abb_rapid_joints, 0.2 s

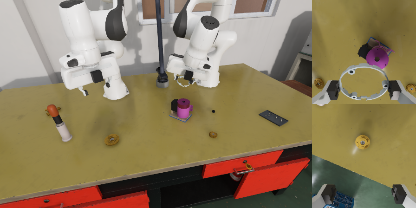R joints -48 -21 45 142 19 55 -45, 501 -367 287, 0 1 -100, -50 87 1, 80. L joints 27 3 11 130 22 60 6, 410 24 234, -34 -16 -93, 26 93 -26, 68. Camera 1067 -222 563, -82 12 -56, 18 98 -4
T_ROB_R: MoveAbsJ [-47.8,-21.3,45.2,141.7,18.6,55.2,-45.3], vmax, fine, tool0;
T_ROB_R: g_MoveTo 80.0;
T_ROB_L: MoveAbsJ [26.6,2.6,11.0,129.9,22.4,60.4,6.5], vmax, fine, tool0;
T_ROB_L: g_MoveTo 67.6;

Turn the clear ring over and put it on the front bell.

T_ROB_R: MoveAbsJ [-47.8,-21.4,45.3,141.8,18.5,54.9,-45.3], vmax, fine, tool0;
T_ROB_L: MoveAbsJ [28.3,2.8,12.3,132.5,12.7,54.1,4.4], vmax, fine, tool0;
T_ROB_L: g_MoveTo 57.7;
